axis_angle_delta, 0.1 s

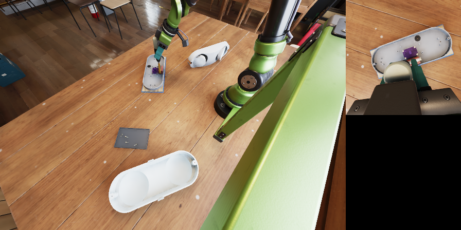R 440 68 152, 40 23 -88, 49 -87 -1, 34. Camera 21 451 527, 30 -36 -88, -77 -64 0

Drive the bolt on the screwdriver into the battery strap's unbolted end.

position: 0.0 0.0 -0.3; rotation: 0.65 -0.63 0.43 0.1; gripper: 0.0
